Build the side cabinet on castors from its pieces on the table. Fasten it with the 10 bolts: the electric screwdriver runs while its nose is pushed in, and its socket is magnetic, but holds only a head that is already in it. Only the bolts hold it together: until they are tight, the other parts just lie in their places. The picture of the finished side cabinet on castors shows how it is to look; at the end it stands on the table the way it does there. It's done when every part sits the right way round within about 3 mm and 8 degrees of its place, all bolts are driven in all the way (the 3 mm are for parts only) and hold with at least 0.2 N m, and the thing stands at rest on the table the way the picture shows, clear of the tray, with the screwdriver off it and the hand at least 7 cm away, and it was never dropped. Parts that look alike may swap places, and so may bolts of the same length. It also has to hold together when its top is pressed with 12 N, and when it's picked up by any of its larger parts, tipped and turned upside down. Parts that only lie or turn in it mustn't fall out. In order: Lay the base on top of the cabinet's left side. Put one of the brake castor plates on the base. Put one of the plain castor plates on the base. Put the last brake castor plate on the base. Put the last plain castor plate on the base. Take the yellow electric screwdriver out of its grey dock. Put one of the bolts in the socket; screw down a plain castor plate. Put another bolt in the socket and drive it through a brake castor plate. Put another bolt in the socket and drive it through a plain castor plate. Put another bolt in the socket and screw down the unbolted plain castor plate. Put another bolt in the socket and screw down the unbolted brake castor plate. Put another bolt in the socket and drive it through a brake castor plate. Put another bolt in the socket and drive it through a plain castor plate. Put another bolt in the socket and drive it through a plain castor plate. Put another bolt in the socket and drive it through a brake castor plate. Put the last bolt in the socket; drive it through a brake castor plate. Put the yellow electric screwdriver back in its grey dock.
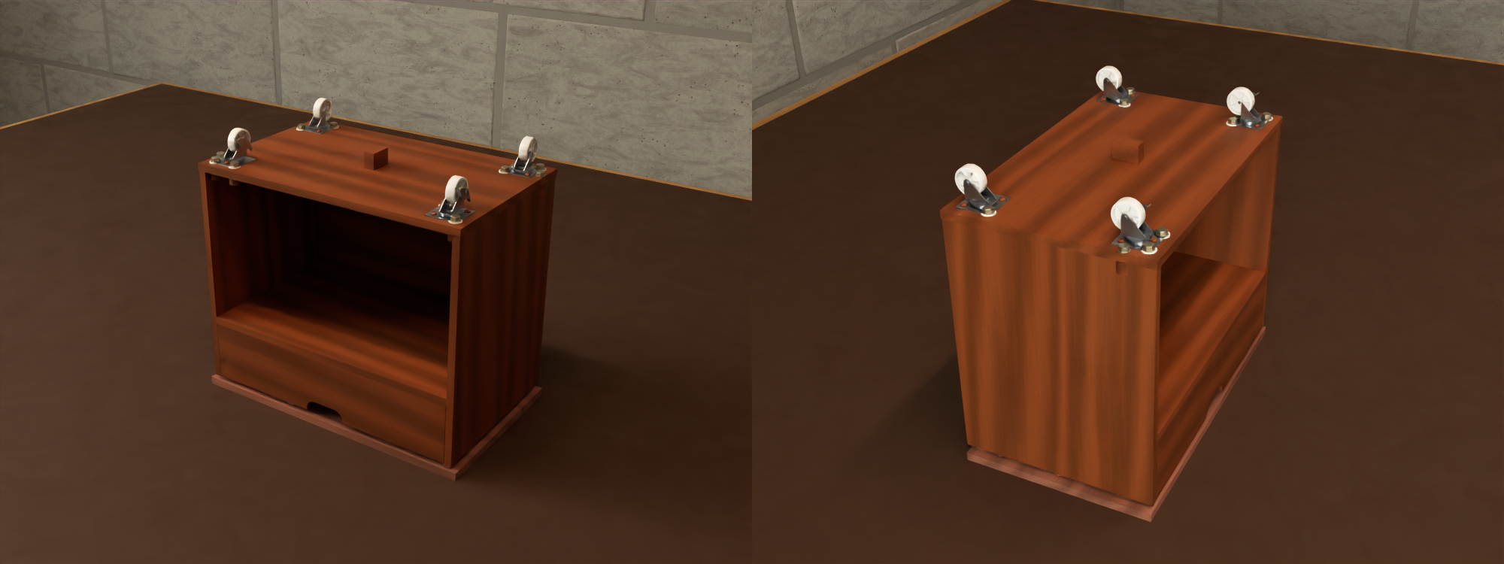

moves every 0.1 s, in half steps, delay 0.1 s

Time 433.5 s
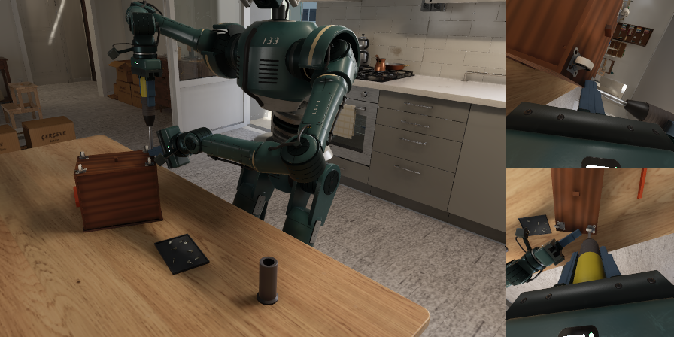C523 R423566521498600497440501580037e403506595 L423600513425535557472406521000e527577439

hold
hold
hold
hold
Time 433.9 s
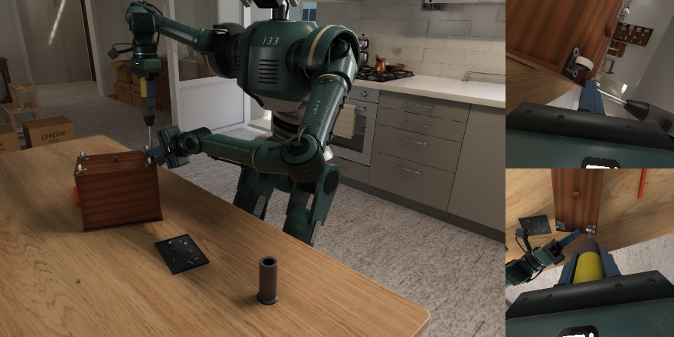C523 R423566521498600497440501580037e403506595 L423600513425535557472406521000e527577439

hold
hold
hold
hold
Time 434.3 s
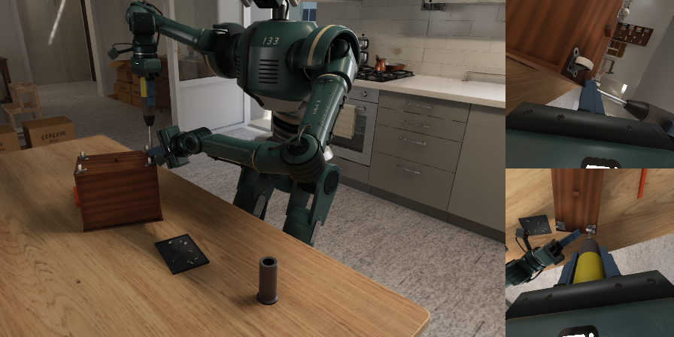C523 R423566521498600497440501580037e403506595 L423600513425535557472406521000e527577439

hold
hold
hold
hold
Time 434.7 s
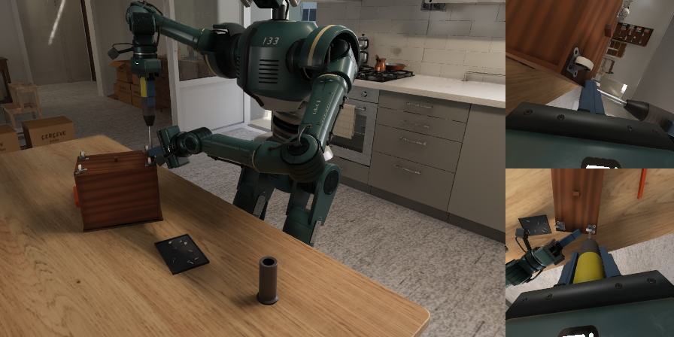C523 R423566521498600497440501580037e403506595 L423600513425535557472406521000e527577439

hold
hold
hold
hold
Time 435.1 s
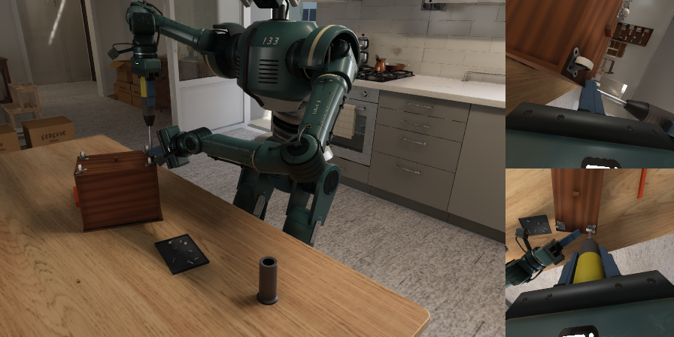C523 R423566521498600497440501580037e403506595 L423600512425535557472406521000e527577439

hold
hold
hold
hold
